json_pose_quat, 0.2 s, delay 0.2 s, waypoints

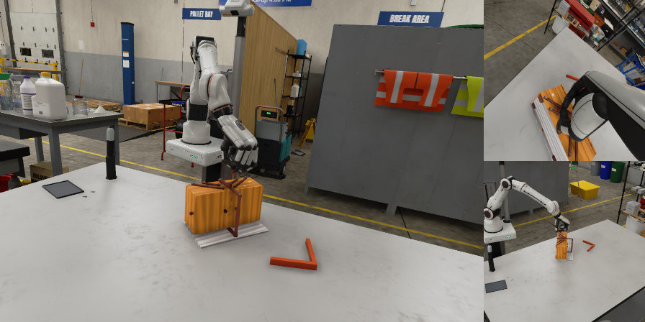R 426 526 186, 3 -14 -99, -17 97 -14, 0, tips 25 54 155, 27 77 157, 9 62 96, -14 58 85, -30 57 77. Base. Camera 1172 1025 503, -81 -51 -30, -56 82 10
{"arm": {"position": [0.426, 0.526, 0.186], "rotation": [0.007, -0.087, 0.994, -0.071], "gripper": 0.000, "thumb": [0.025, 0.054, 0.155], "index": [0.027, 0.077, 0.157], "middle": [0.009, 0.062, 0.096], "ring": [-0.014, 0.058, 0.085], "little": [-0.030, 0.057, 0.077]}, "base": [0.000, 0.000, 0.000]}

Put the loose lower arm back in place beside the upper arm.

{"arm": {"position": [0.401, 0.564, 0.161], "rotation": [0.006, -0.094, 0.993, -0.065], "thumb": [0.024, 0.057, 0.154], "index": [0.027, 0.074, 0.156], "middle": [0.009, 0.063, 0.097], "ring": [-0.015, 0.059, 0.086]}, "base": [0.000, 0.000, -0.001]}
